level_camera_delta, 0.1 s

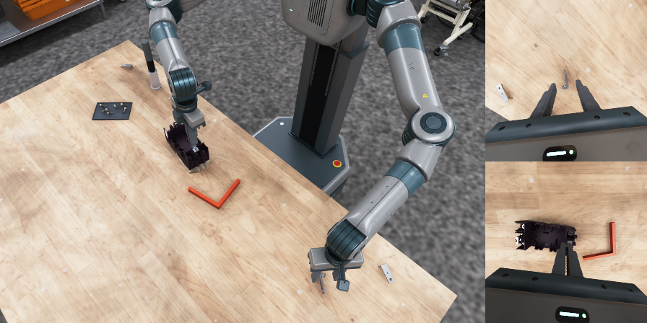R -170 949 780, 0 100 1, 59 0 -81, 4. L 235 1027 339, 0 100 0, -100 0 -7, 51. Base. Camera 1083, 0 81 59, 100 0 0

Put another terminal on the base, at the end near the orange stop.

R500508501500500500496 L500500500 B500500500
